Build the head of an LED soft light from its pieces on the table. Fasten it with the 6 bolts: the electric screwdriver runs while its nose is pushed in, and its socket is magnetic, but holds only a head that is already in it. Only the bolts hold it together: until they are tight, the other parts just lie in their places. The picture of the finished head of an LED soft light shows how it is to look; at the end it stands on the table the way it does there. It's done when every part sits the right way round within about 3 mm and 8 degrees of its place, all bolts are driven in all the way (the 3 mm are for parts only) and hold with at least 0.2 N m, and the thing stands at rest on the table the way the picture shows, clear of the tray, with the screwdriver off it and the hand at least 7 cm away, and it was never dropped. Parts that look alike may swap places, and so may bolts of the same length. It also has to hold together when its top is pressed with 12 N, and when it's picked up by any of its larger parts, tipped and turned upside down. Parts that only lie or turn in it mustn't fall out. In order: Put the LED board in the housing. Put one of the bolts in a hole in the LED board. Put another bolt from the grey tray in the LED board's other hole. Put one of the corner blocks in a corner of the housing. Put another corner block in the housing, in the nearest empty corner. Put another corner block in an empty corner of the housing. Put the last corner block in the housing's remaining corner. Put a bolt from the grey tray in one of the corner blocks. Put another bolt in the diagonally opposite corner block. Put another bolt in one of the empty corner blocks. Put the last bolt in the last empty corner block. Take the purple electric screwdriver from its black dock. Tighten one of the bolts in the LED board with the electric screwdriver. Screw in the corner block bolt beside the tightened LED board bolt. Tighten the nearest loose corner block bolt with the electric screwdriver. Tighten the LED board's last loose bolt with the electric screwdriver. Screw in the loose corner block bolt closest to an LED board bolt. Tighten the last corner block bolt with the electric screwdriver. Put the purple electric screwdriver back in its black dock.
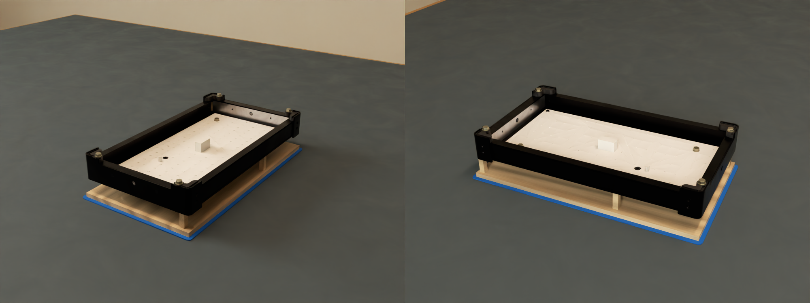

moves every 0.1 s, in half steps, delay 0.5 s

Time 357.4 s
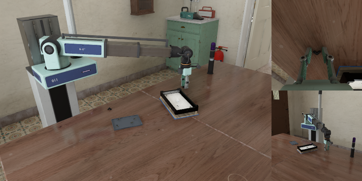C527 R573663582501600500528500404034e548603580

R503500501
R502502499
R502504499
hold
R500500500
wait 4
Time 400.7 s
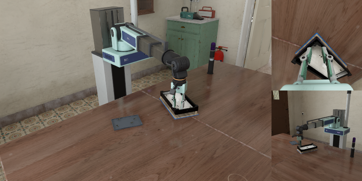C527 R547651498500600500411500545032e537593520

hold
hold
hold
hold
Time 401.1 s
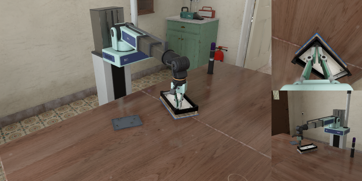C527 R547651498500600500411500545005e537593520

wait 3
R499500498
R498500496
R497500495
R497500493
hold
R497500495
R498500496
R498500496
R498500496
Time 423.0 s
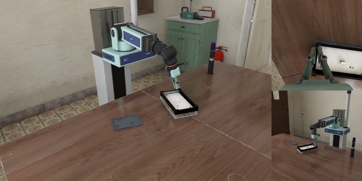C527 R554649550525596511541500409006e527592565

R502506499499500507500
R503506501
R503506501
R500506500
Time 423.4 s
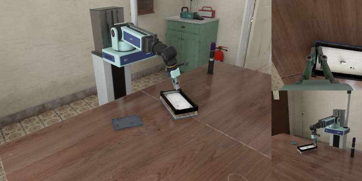C527 R554650550525596511541500409006e527592565

hold
hold
hold
hold
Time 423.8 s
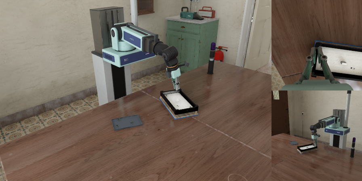C527 R554651550522597511541501409006e528593565

R502504499
hold
R502502499
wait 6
R500502500500500500507
hold
hold
hold
hold
hold
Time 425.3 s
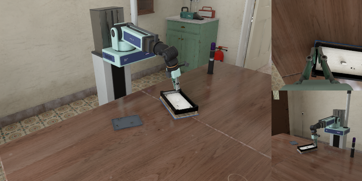C527 R554651550522597511541501409006e528593565

hold
hold
hold
hold
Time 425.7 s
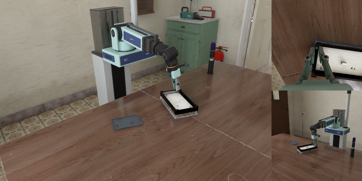C527 R554651550522597511541501409013e528593565

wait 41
R500498500
R500486500
R500472500
R487462491499500507500
R472462478496498515503
R443474454492498528500
R417488433488498539505
R403496423485500547500
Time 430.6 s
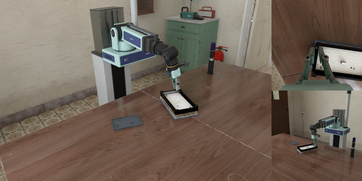C527 R554649550522597511541501409013e528591565

R398498418484500550500
R398498418483500553500
R398498418483500553503
R398500418483500553500
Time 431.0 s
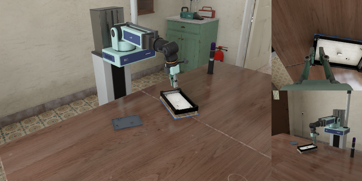C527 R543644542505600506541503409018e528586561

R399502420483500553500
R397508421483502553500
R396512422483502553500
R393514421483502553500
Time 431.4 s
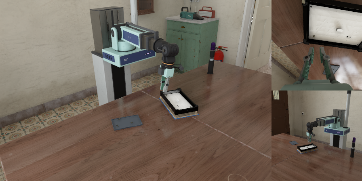C527 R528643530478598498540507408021e528587553

R393514421482502551500
R396516422480504552500
R398520422480504550500
R405520423481504549500
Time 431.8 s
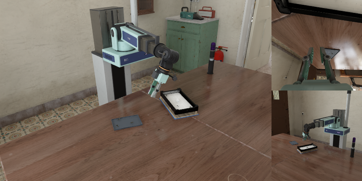C527 R510644516450586489536510407021e527593544

R413520426484502545500
R428524439485502538500
R442530453488502530500
R463536474492502520500
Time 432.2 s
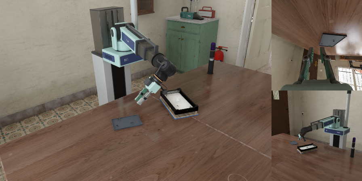C527 R491647502427566483531510405021e524605535

R479540488
R493528499
R498516501
hold
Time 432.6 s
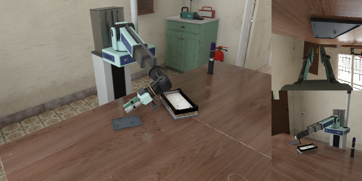C527 R478651491413545480527509404021e519619526

hold
hold
hold
hold
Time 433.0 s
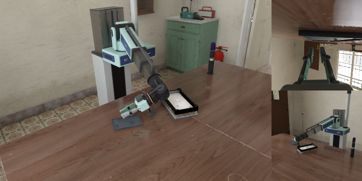C527 R475656490411540479526508404021e518625524

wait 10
R501494502
R499480503
R499464503
R499450503
R499444503
R499446503
R500458500
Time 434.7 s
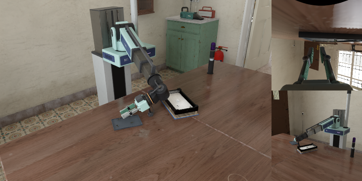C527 R475656490411541479526508404021e518625525

R500478500
hold
hold
hold
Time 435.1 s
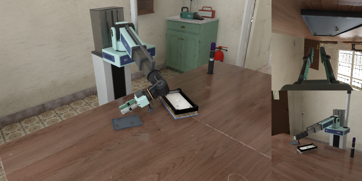C527 R475646490411541479526508404021e518617525

hold
hold
B500497500
B500490500
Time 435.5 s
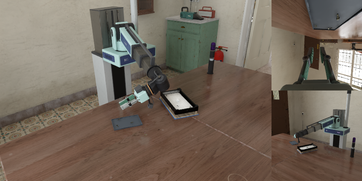C527 R475643490411541479526508404021e518614525

B500478500
B500466500
B500455501
B500446501
B500440501
B500435500
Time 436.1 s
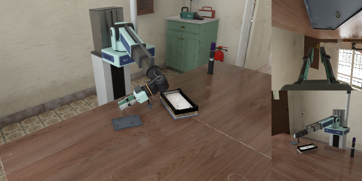C527 R472643488411541479526508404021e515614523

B501432500
B501432501
B500434501
B499438501
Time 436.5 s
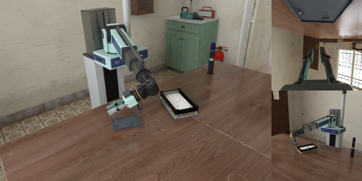C527 R455643475411541479526508404021e498614510

B500444500
B500452500
B500461500
B500472501
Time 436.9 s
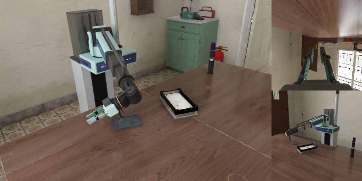C527 R433643458411541479526508404021e476614493

B500484500
hold
hold
hold
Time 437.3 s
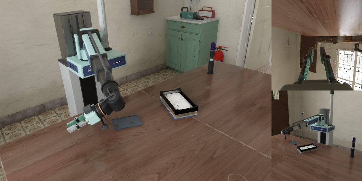C527 R416643445411541479526508404021e459614480

hold
hold
hold
hold
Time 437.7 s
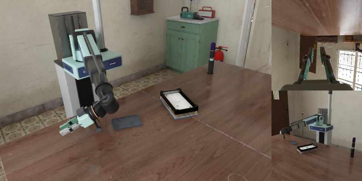C527 R413643442411541479526508404021e456614478

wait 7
R507502505504508489500
R514504511509516478500
R526504516514530460500
R537504522517540447500
R547504524514550433500
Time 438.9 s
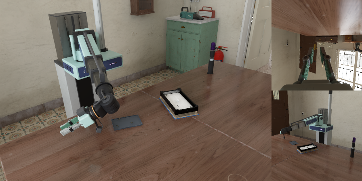C527 R413643442411541479526508404021e456614478

R551504528510554424500
R555504531502560421500
R559504534496564422500
R567502537488572433500
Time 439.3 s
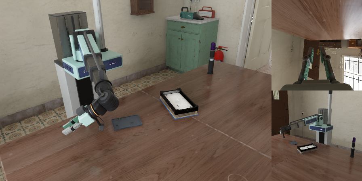C527 R418644446422562498511511401021e456607472

R572500539484582448500
R577498540483592470500
R582496541487598486500
R583498542490602498500
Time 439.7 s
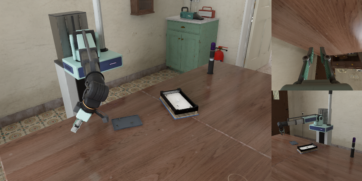C527 R426645450455588518485513402021e446593464

R582500545495602503500
R580502546497602504500
R580502546500600504500
R582504545508600507500
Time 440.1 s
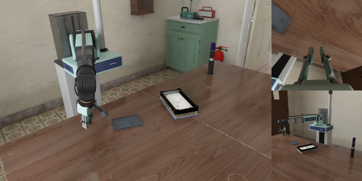C527 R440645457488597523441511420021e441588468

R581506543521596507500
R575510541542588504500
R567512539561578497500
R562514532572568488500
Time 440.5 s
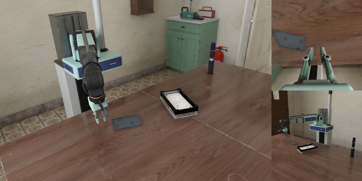C527 R454645465500597524405508468021e447588475

R559518529577562476500
R554518525573556467500
R549518523567552463500
R542520522556546464500
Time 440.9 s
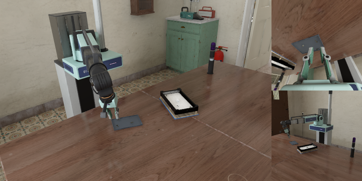C527 R467646472514591540403505523021e452593473

R534524519544538468500
R521530512527524478500
R510532506512512488500
R503526501505504496500
